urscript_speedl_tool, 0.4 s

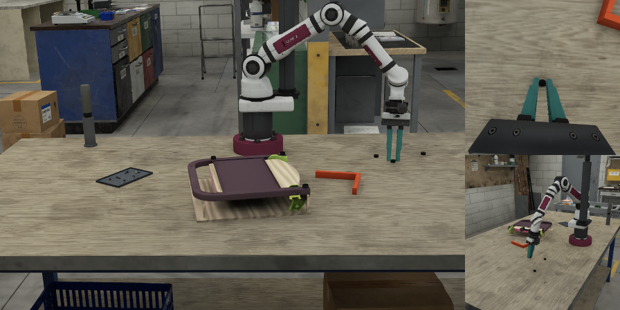R 481 610 1903, -7 97 -23, -99 -4 12, 15. Camera 635, -1 29 96, 100 3 0

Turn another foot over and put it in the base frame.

speedl(in_tool([-0.005, 0.000, -0.004, -0.04, 0.69, 0.11]), a=5)
rq_move(219)
